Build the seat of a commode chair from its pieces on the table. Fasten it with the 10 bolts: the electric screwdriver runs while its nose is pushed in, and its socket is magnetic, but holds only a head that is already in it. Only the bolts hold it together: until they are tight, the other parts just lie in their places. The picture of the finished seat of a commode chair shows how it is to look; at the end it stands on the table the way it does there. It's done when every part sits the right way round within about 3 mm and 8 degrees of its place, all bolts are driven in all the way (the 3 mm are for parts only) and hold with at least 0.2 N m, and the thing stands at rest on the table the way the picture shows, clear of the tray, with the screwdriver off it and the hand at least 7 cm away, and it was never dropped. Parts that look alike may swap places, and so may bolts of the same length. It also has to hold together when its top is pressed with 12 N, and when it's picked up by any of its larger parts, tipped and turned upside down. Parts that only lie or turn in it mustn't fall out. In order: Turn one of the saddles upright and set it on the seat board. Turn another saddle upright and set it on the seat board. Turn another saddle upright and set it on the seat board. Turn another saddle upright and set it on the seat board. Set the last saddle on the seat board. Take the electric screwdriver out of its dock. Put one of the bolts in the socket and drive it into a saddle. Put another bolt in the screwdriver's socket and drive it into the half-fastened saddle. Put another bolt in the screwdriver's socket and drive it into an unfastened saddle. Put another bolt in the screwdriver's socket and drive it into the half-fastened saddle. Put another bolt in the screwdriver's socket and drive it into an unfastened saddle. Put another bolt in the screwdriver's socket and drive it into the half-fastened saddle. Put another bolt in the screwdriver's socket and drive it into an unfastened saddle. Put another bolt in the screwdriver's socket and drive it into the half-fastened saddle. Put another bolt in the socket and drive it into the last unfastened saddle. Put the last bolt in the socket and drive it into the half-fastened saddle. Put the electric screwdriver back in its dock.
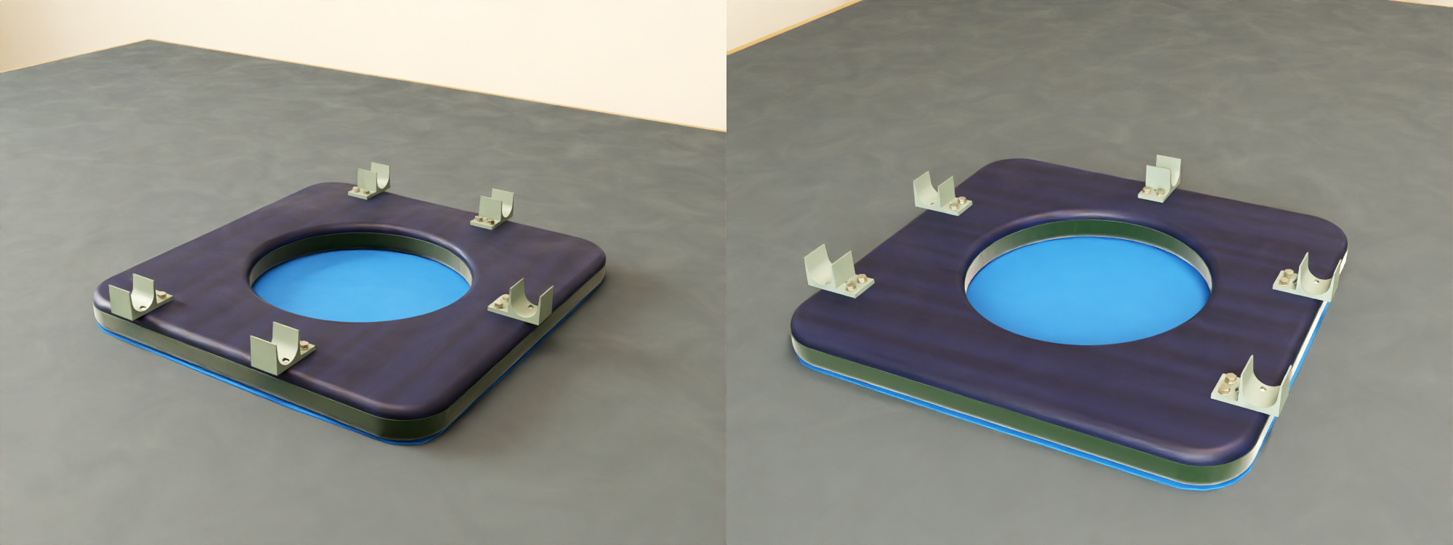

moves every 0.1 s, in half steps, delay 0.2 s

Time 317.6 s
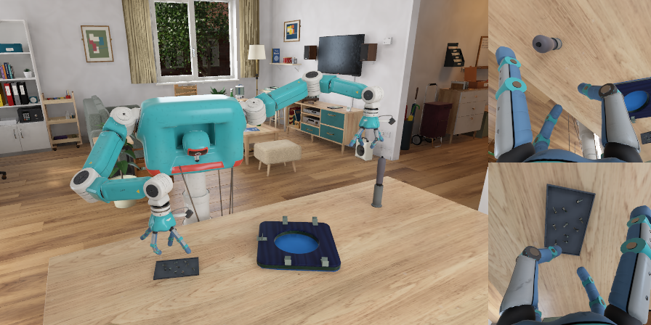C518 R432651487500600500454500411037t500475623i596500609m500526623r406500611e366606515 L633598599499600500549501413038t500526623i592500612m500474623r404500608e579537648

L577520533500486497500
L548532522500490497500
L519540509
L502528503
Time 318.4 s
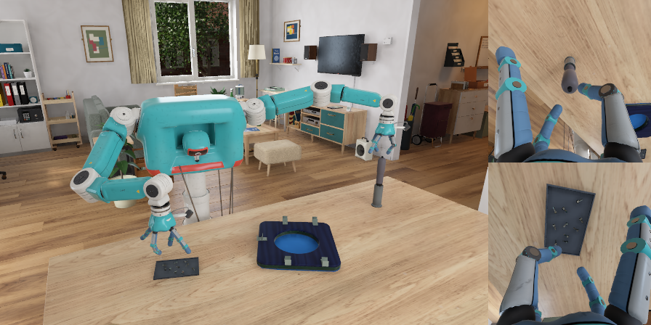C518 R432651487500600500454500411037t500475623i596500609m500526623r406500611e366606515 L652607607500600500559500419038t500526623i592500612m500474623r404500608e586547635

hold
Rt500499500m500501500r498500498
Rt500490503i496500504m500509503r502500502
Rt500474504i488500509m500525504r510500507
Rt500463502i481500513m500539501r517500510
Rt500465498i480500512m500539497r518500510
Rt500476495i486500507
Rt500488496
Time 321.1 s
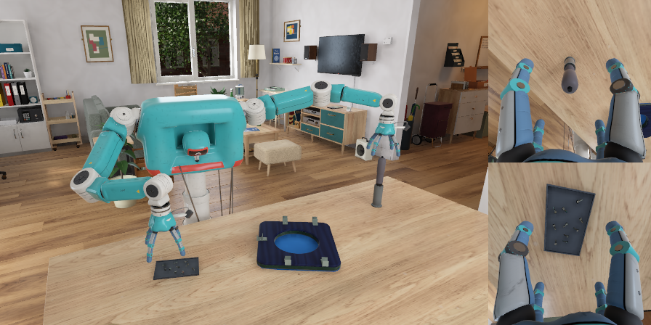C518 R432651487500600500454500411126t500427623i573500623m500573623r427500623e366606515 L652607607500600500559500419126t500573623i573500623m500428623r427500623e586547635

hold
hold
hold
hold
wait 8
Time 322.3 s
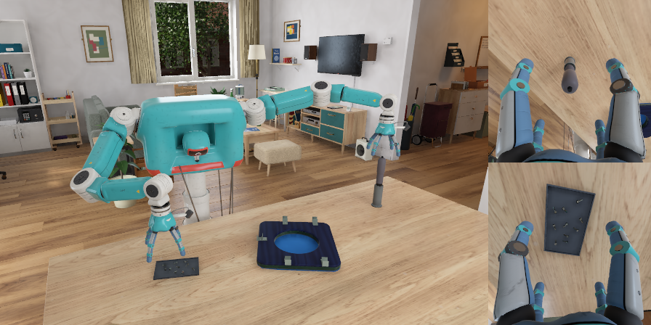C518 R432651487500600500454500411126t500427623i573500623m500573623r427500623e366606515 L652607607500600500559500419126t500573623i573500623m500428623r427500623e586547635

hold
hold
hold
hold
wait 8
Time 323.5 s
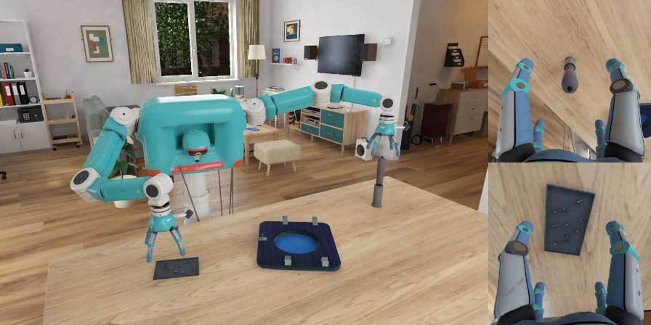C518 R432651487500600500454500411126t500427623i573500623m500573623r427500623e366606515 L652607607500600500559500419126t500573623i573500623m500428623r427500623e586547635

Rt500504500i497500500m500497500r504500500 L498498501t500496500i497500500m500504500r504500500
Rt500506500i495500500m500495500r505500500 L500510500t500488500i488500500m500512500r512500500
Rt500506500i495500500 L503526500t500488500i488500500m500512500r512500500
Rt500505500i496500500m500496500r504500500 L503550500t500489500i489500500m500511500r511500500
Ri496500500m500496500r504500500 L501566502t500493500i490500500m500511500r511500500
Rt500502500i496500500m500496500r504500500 L500572500t500495500i496500500m500504500r504500500e507522482
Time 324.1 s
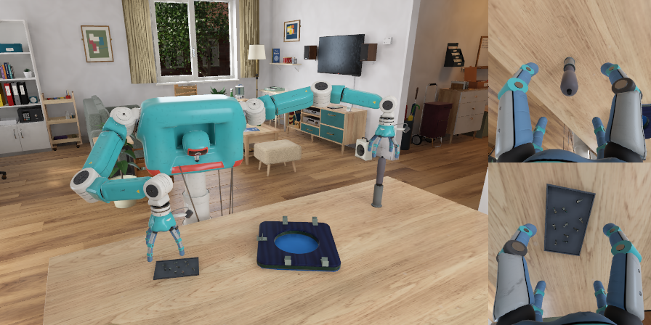C518 R432651487500600500454500411121t500433623i568500623m500568624r432500623e366606515 L652611606499600500559500419112t500563623i563500624m500438624r437500624e586548635

Rt500502500i496500500m500496500r504500500 L501568502t500496500i496500500m500504500r504500500
Rt500502500i496500500m500496500r504500500 L500554500t500496500i496500500m500503500r503500500
Rt500503500i496500500m500496500r504500500 L500538503t500503500i495500500m500506500r506500500
Rt500503500i496500500m500496500r504500500 L500526503t500498501i488500500m500513500r513500500
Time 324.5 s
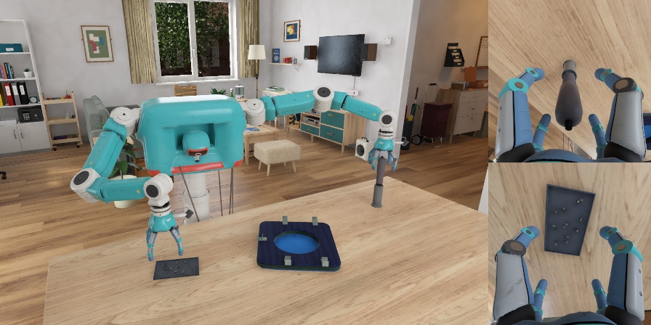C518 R432651487499600500454500411112t500437623i562500623m500563624r437500624e366606515 L653628606499600500559501420095t500555623i555500624m500446623r445500623e588555631

Rt500503500i496500500m500496500r504500500 L498516501t500495500i487500499m500513499r513500499
Rt500503500i496500500m500496500r504500500 L500506500t500492500
Rt500503500i496500500m500496500r504500500 Lt500499499i506500500m500492500r493500500
Rt500503500i496500500m500496500r504500500
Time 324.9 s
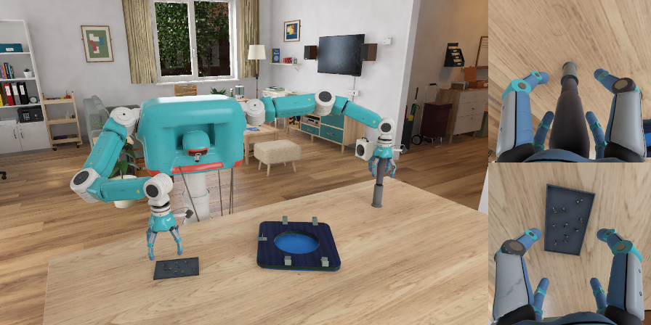C518 R432651487500600500454500411105t500440623i558500623m500559624r441500624e366606515 L653633607500600500559500420084t500553624i545500623m500456623r456500623e588557630

Rt500503500i496500500m500496500r504500500 L498500501
Rt500503500i496500500m500496500r504500500
Rt500503500i496500500m500496500r504500500
Rt500504500i496500500m500496500r504500500
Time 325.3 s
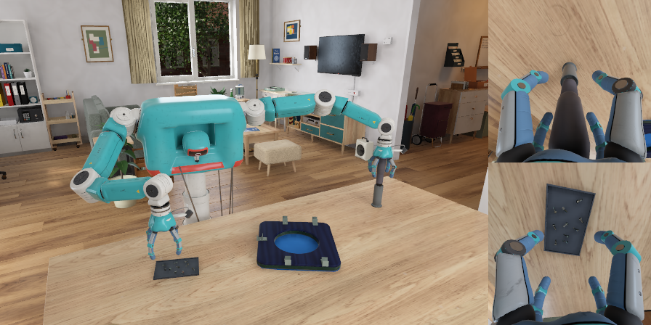C518 R432651487500600500454500411097t500444623i554500623m500554623r446500623e366606515 L653633606500600500559500420088t500552623i550500624m500450623r450500623e588557630

Rt500504500i495500500m500496500r504500500
Rt500504500i495500500m500496500r504500500
Rt500503500i495500500m500496500r505500500
Rt500503500i495500500m500496500r505500500
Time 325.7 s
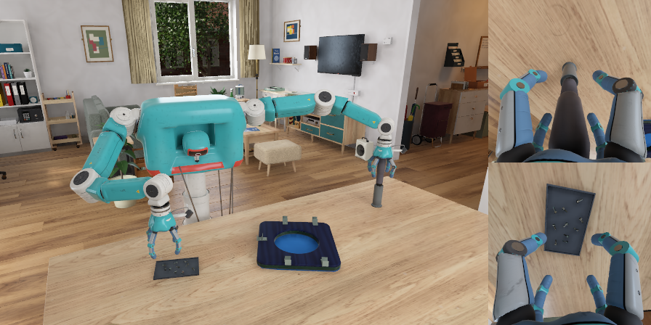C518 R432651487500600500454500411087t500449623i549500623m500549623r450500623e366606515 L653633606500600500559500420090t500552623i551500623m500448623r449500623e588557630

Rt500503500i495500500m500495500r505500500
Rt500503500i495500500m500495500r505500500
Rt500504500i495500500m500495500r505500500
Rt500505500i495500500m500495500r505500500
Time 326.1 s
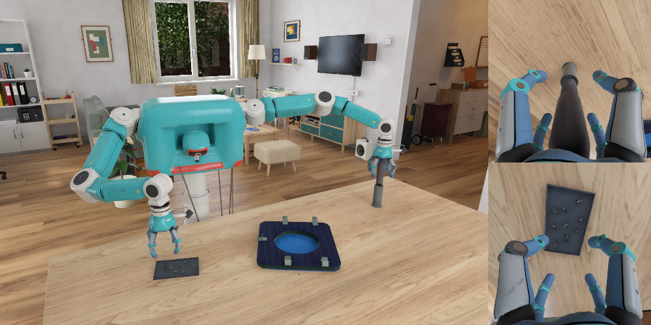C518 R432651487500600500454500411078t500453623i543500623m500544623r456500623e366606515 L653633606500600500559500420090t500552623i551500623m500448623r449500623e588557630

Rt500505500i495500500m500495500r505500500
Rt500505500i495500500m500495500r505500500
Rt500505500i495500500m500495500r505500500
Rt500505500i495500500m500494500r505500500
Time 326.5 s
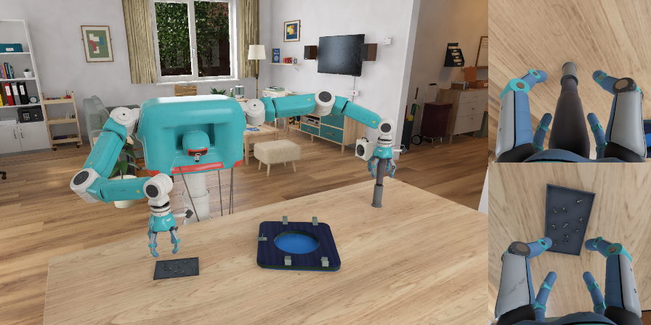C518 R432651487500600500454500411067t500458623i537500623m500539623r462500623e366606515 L653633606500600500559500420090t500552623i551500623m500448623r449500623e588557630

Rt500505500i495500500m500494500r506500500
Rt500505500i494500500m500494500r506500500
Rt500505500i494500500m500494500r506500500
Rt500505500i494500500m500494500r506500500
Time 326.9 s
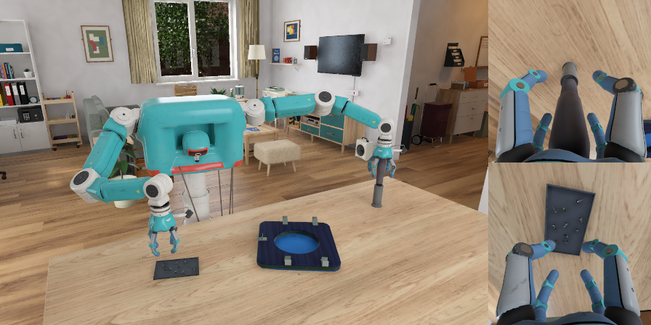C518 R432651487500600500454500411056t500464623i532500623m500533624r467500623e366606515 L653633606500600500559500420090t500552623i551500623m500448623r449500623e588557630

Rt500505500i494500500m500494500r506500500
Rt500505500i494500500m500494500r506500500
Rt500505500i494500500m500494500r506500500
Rt500505500i494500500m500494500r506500500
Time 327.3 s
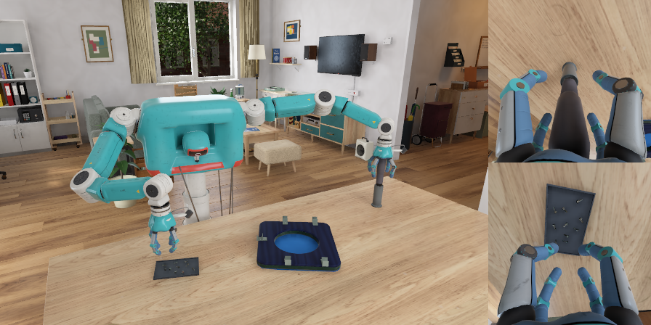C518 R432651487500600500454500411043t500470623i526500623m500527624r474500624e366606515 L653633606500600500559500420090t500552623i551500623m500448623r449500623e588557630

Rt500505500i494500500m500494500r506500500
Rt500505500i494500500m500494500r506500500
Rt500505500i494500499m500494499r506500499
Rt500505500i494500499m500494499r506500499
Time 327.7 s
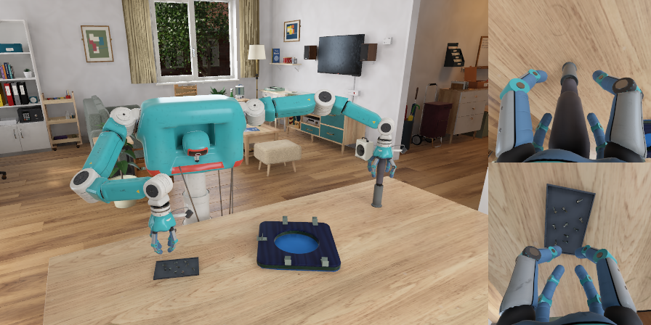C518 R432651487500600500454500411031t500476623i519500624m500520624r480500624e366606515 L653633606500600500559500420090t500552623i551500623m500448623r449500623e588557630

Rt500505500i494500500m500494500r506500500
Rt500505500i495500500m500495500r505500500
Rt500505500i495500500m500495500r505500500
Rt500505500i494500500m500494500r506500500 Lt500497500m500501500r501500500
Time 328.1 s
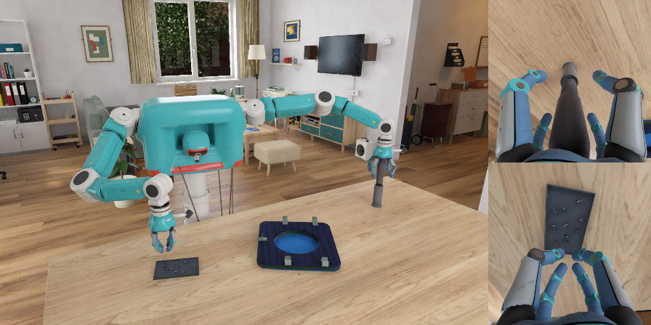C518 R432651487500600500454500411018t500482623i513500623m500514623r486500623e366606515 L653633606500600500559500420090t500552623i551500623m500448623r449500623e588557630

Rt500505500i495500500m500494500r505500500 Lt500493500i496500500m500505500r505500500
Rt500505500i494500500m500494500r506500500
Rt500505500i495500499m500494499r506500499 Lt500496500i496500500r505500500
Rt500505500i495500499 Lt500498500i496500500m500505500r505500500
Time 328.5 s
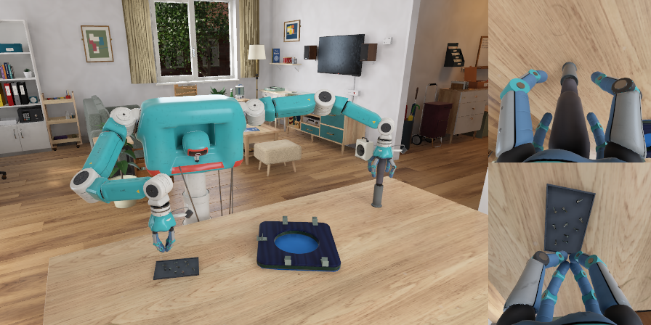C518 R432651487500600500454500411007t500488623i508500624m500508624r492500624e366606515 L653633606500600500559500420082t500546623i549500623m500452623r452500623e588557630

Rt500505500 Lt500496500i495500500m500505500r505500500
Rt500506499 Lt500496500m500505500r505500500
Rt500503498i494500497m500493497r506500497 Lt500495500i495500500m500505500r505500500
Rt500507496i488500494m500487494r512500494 Lt500495500i495500500m500505500r505500500
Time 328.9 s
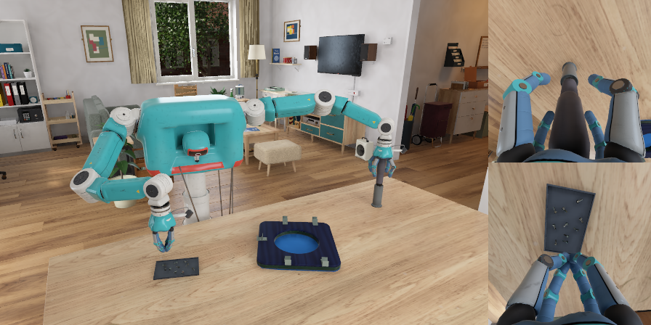C518 R432651487500600500454500411003t500491624i507500625m500508625r493500625e366606515 L653633606500600500559500420074t500543623i545500623m500456623r457500623e588557630

Rt500509495i485500492m500484492r515500492 Lt500495500i495500500m500505500r505500500
Lt500495500i495500500m500505500r505500500
Ri486500492m500485491 Lt500495500i495500500m500505500r505500500
Lt500495500i494500500m500505500r505500500
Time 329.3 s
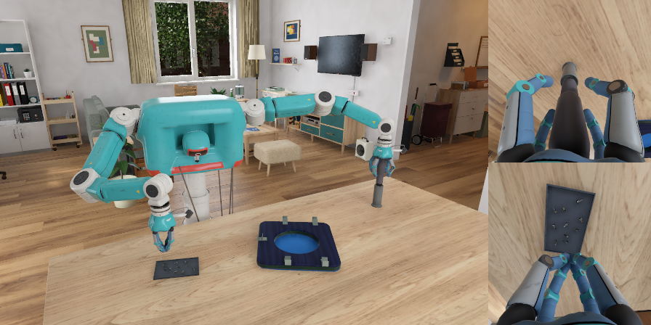C518 R432651487500600500454500411001t500493624i506500625m500507625r494500624e366606515 L653633606500600500559500420063t500538623i540500623m500461623r462500623e588557630

Lt500495500i494500500m500506500r505500500
Lt500495500i494500500m500506500r506500500
Lt500495500i494500500m500506500r506500500
Lt500495500i494500500m500506500r506500500
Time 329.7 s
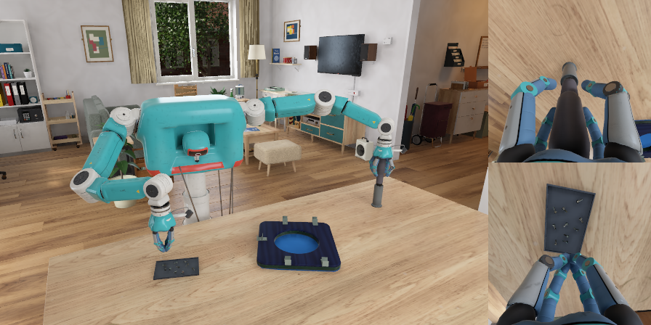C518 R432651487500600500454500411001t500493624i506500625m500507625r494500624e366606515 L653633606500600500559500420051t500532623i534500624m500467623r467500623e588557630

Lt500496500i494500500m500506500r506500500
Lt500496501i494500500m500506500r506500500
Lt500496501i494500500m500506500r506500500
Lt500495500i494500500m500506500r506500500
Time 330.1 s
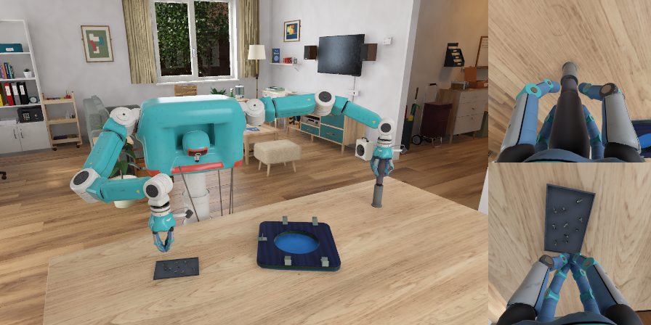C518 R432651487500600500454500411001t500493624i506500625m500507625r494500624e366606515 L653633606500600500559500420038t500525623i526500624m500474623r475500623e588557630

Lt500494500i494500500m500506500r506500500
Lt500494500i494500500m500506500r506500500
Lt500494499i496500499m500501499r501500499
Lt500491495i486500493m500515493r514500493
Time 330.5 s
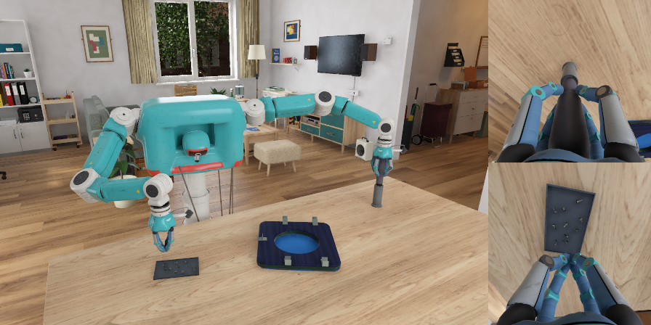C518 R432651487500600500454500411001t500493624i506500625m500507625r494500624e366606515 L653633606500600500559500420028t500520624i521500624m500479624r480500624e588557630

Lt500478486i468500478m500533478r532500478
Lt500468475i457500461m500544461r543500461
Lt500467474i457500459m500544458r544500458
Lr543500460
Lt500468475i458500460m500543459
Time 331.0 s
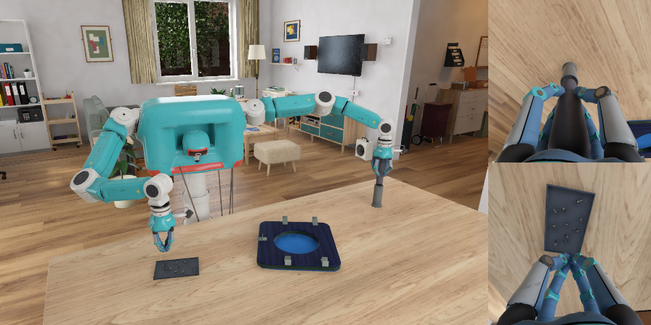C518 R432651487500600500454500411001t500493624i506500625m500507625r494500624e366606515 L653634606500600500559500419023t500518623i518500623m500481623r482500623e588557630

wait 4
L500478503
L500452503
L500422503
L498404501
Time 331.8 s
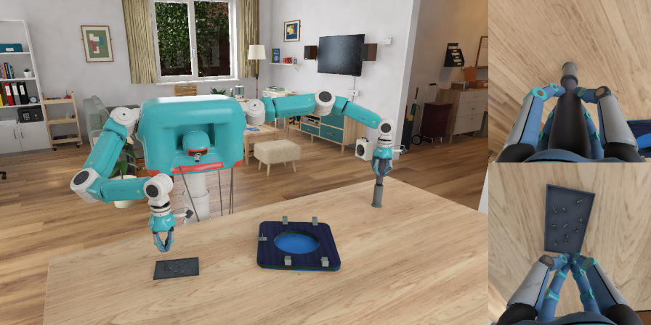C518 R432651487499600500454500411001t500493624i506500625m500507625r494500624e366607515 L653633606499600500559501419023t500517622i518500623m500481623r482500623e588556630

L500396500
L498396501
L484408492
L464424475
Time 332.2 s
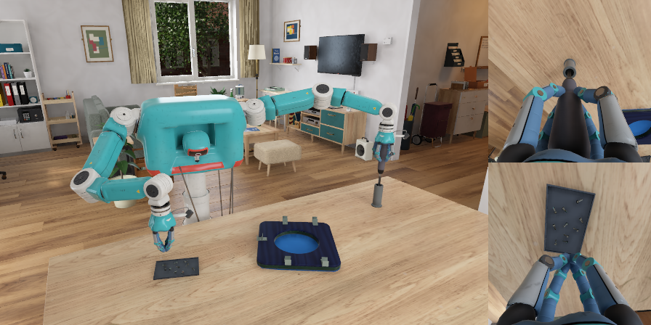C518 R432651487499600500454500411001t500493624i506500625m500507625r494500624e366606515 L653611606500600500559500420023t500517622i518500623m500481623r482500623e586547634

L446450458
L435476449
L440492452
L450494462498500501500
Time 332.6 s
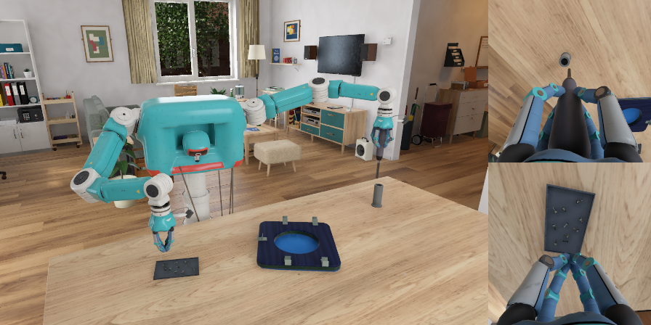C518 R432651487499600500454500411001t500493624i506500625m500507625r494500624e366606515 L644598600500600500559500419023t500517622i518500623m500481623r482500623e583541641

L469494478
L488494494
L497496500
hold
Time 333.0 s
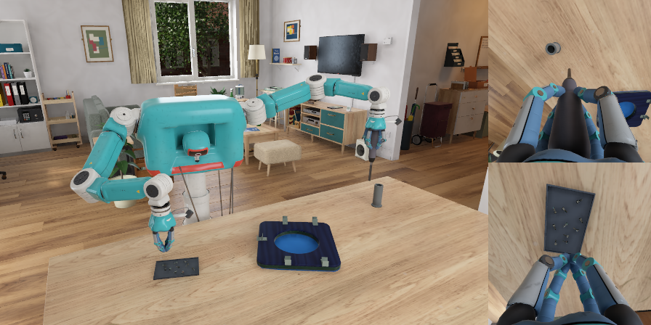C518 R432651487499600500454500411001t500493624i506500625m500507625r494500624e366606515 L635598593500600500559500419023t500517622i518500623m500481623r482500623e582540643

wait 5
Li458499460
Li458499460
Li458499460r543499460
Li458499460r543499460
Li458499460r543499460
Li458499460r543499460
Li458499460r543499460
Li458499460r543499460
Li458499460r543499460
Li458499460r543499460
Li458499460r543499460
Li458499460r543499460
Li458499460r543499460
Li458499460r543499460
Li458499460r543499460
Li458499460r543499460
Li458499460r543499460
Li458499460r543499460
Li458499460r543499460
Li458499460r543499460
Li458499460r543499460
Li458499460r543499460
Li458499460r543499460
Li458499460r543499460
Li458499460r543499460
Li458499460r542499460
Li458499460r542499460
Li458499460r543499460
Li458499460r543499460
Li458499460r542499460
Li458499460r542499460
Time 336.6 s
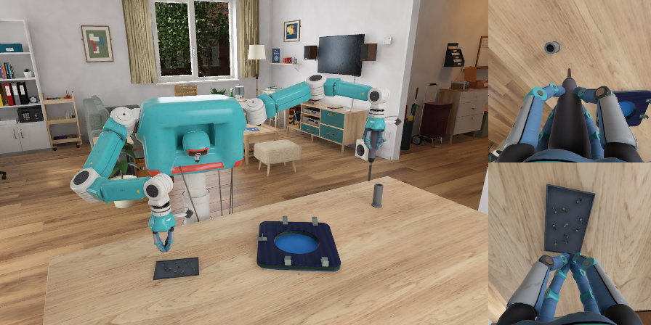C518 R432651487499600500454500411001t500493624i506500625m500507625r494500624e366606515 L635598593499600500559500419023t500517622i518500623m500482623r482500623e582540642

Li458499460r542499460
Li458499460r542499460
Li458499460r542499460
Li458499460r542499460
Li458499460r542499460
Li458499460m499543458r542499460
Li458499460m499543458r542499460
Li458499460m499543458r542499460
Li458499460m499543458r542499460
Li458499460m499543458r542499460
Li458499460m499543458r542499460
Li458499460m499543458r542499460
Li458499460m499543458r542499460
Li458499460m499543458r542499460
Li458499460m499543458r542499460
Li458499460m499543458r542499460
Li458499460m499543458r542499460
Li458499460m499543458r542499460
Li458499460m499543458r542499460
Li458498460m499543458r542498460
Li458498460m499543458r542498460
Li458498460m499543458r542498460
Li458498460m499543458r542498460
Li458498460m499543458r542498460
Li458498460m499543458r542498460
Li458498460m499543458r542498460
Li458498460m499543458r542498460
R500498503 L497494500i458498460m499543458r542498460
R503512510500496500500t500505497i491500494m500490494r509500494 L480496490500496500500i458498460m499543458r542498460
R505526524500492500500t500499498i500500497m500499497r500500497 L459498478500492500500i458498460m499543458r542498460
R507538532499490498500t500495499i507500498m500506498r493500498 L441500467500488500500i458498460m499543458r542498460
R509544536499488498500t500494499i507500499m500506498r493500499 L427502459500486500500i458498460m499543458r542498460
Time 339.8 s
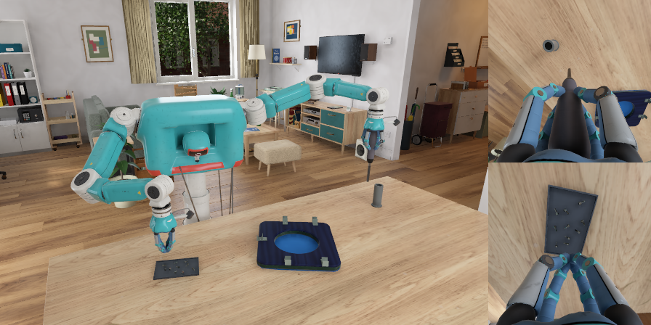C518 R433653488499600501456500410001t500492624i506500624m500507625r494500624e366607515 L632599591499600500561501421023t500517622i518500623m500482623r482500623e582540643

R509540533500488500500t500496500i506500500e501514512 L421502457500484500500i458498460m499543458r542498460
R506530525500490500500 L420500455500484500500i458498460m499543458r542498460
R502516516m500502501 L418500453498484501500i458498460m499543458r542498460
L418502453498484501500i458498461r542498461
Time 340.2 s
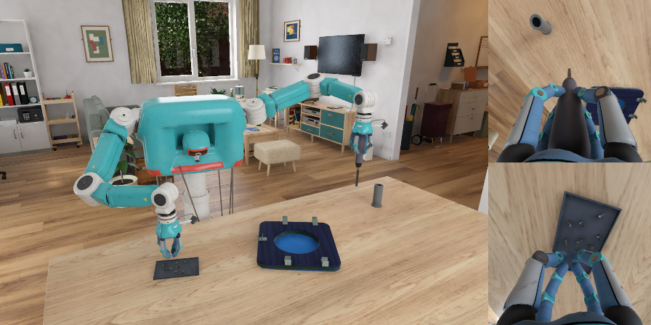C518 R435662495500600500464500407012t500487623i512500623m500512623r488500623e366612518 L616600582499600500569501428023t500517622i518500623m500482623r482500623e581539645

L418502453500484500500i458498461r542498461
L416502453500484500500i458498460m499543458r542498460
L417502455498484501500i458498460m499543458r542498460
L414500454500484503500i458498461m499543458r542498461
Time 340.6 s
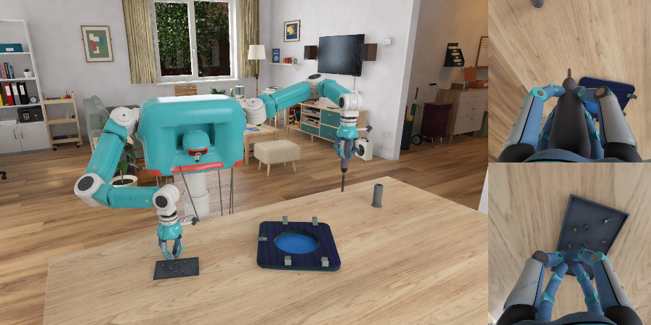C518 R435664497500600500465500406014t500486623i513500623m500514623r487500623e366612519 L598602571500600500577500437023t500517622i518500623m500482623r482500623e582539642

L417502455501484502500i458498461m499543458r542498461
L418502453500484500500i458498461m499543458r542498461e510510450
L420504455500484500500i458498461m499543458r542498461
L417502452498484501500i458498461m499543458r542498461
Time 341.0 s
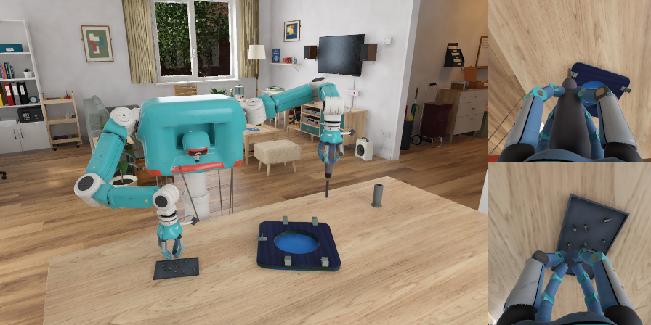C518 R435664496500600500465500406014t500486623i513500623m500514624r487500623e366612519 L580604561499600500585501447023t500517622i518500623m500482623r482500623e584542634

L418504453498482501500i458498461m499543458r542498461
L420502455500482500500i458498461m499543458r542498461
L418502453500484500500i458498461m499543458r542498461
L418502453498484501500i458498461m499543458r542498461
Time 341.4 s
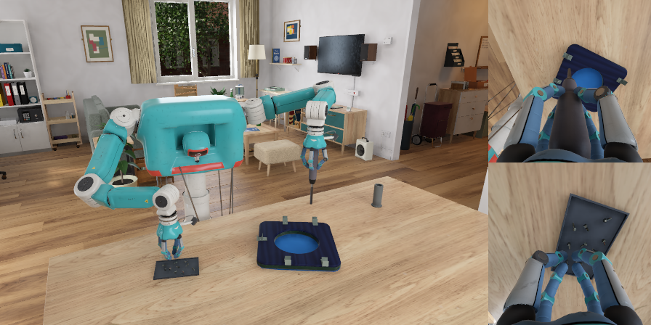C518 R435664496500600500465500406014t500486623i513500623m500514624r487500623e366613519 L562606550499600500591501458022t500517622i518500623m500482623r482500623e586545621

L418502453498484501500i458498461m499543458r542498461
L420502455500484500500i458498461m499543458r542498461
L418502456500484500500i458498461m499543458r542498461
L418502456498484501500i458498461m499543458r542498461
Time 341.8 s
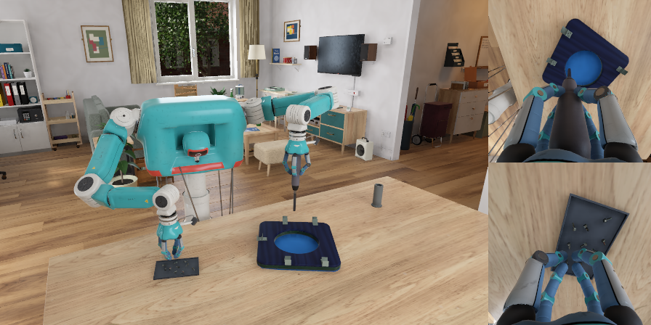C518 R435664496500600500465500406014t500486623i513500623m500514624r487500623e366613519 L544607539499600500595501469022t500517622i518500623m500482623r482500623e584548602

L420500455498484501500i458498461m499543458r542498461
L425502459500486500500i458498461m499543458r542498461
L435500466500488500500i458498461m499543458r542498461
L451500474498490501500i458498461m499543458r542498461
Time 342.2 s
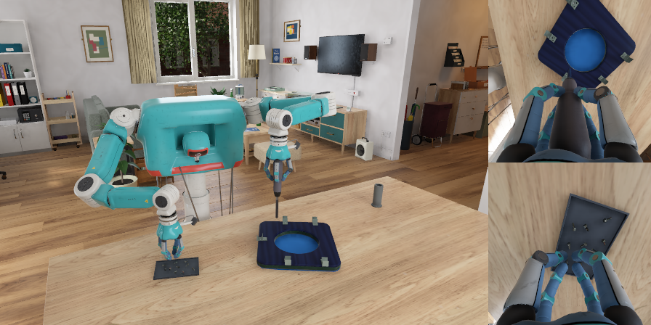C518 R435664496500600500465500406014t500486623i513500623m500514624r487500623e366613519 L526609529499600500598501481022t500517622i518500623m500482623r482500623e578551584

L472498486498494501500i458498461m499543458r542498461
Li458498461m499543458r542498461
Li458498461m499543458r542498461
Li458498461m499543458r542498461
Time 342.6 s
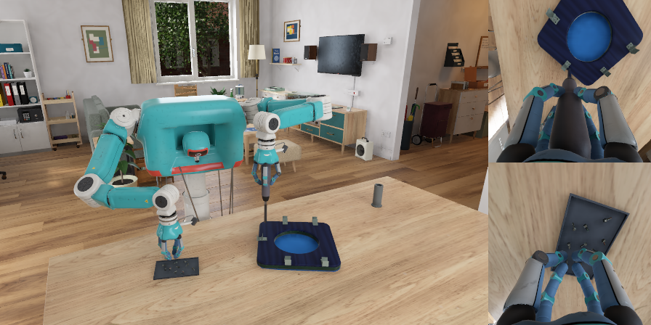C518 R435664496500600500465500406014t500486623i513500623m500514624r487500623e366613519 L517610524499600500599501487022t500517622i518500623m500482623r482500623e571553573

Li458498461m499543458r542498461
Li458498461m499543458r542498461
Li458498461m499543458r542498461
Li458498461m499543458r542498461
Li458498461m499543458r542498461
Li458498461m499543458r542498461
Li458498461m499543458r542498461
Li458498461m499543458r542498461
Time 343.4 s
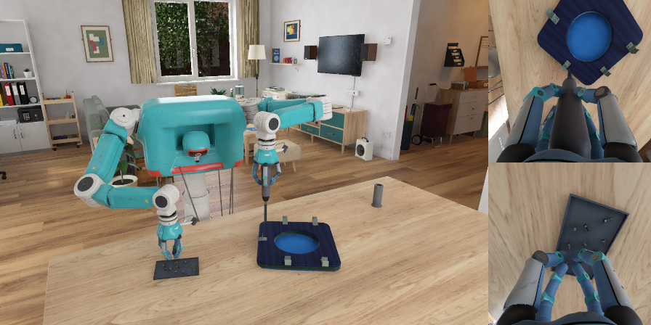C518 R435664496500600500465500406014t500486623i513500623m500514624r487500623e366613519 L517610524499600500599501487022t500517622i518500623m500482623r482500623e571553573

Li458498461m499543458r542498461
Li458498461m499543458r543498461
Li458498461m499543458r543498461
Li458498461m499543458r542498461
Li458498461m499543458r542498461
Li458498461m499543458r542498461
Li458498461m499543457r542498460
Li458498461m499543457r542498460
Li458498461m499543457r542498460
Li458498461m499543457r542498460
Li458498461m499543457r542498460
Li458498461m499543457r542498460
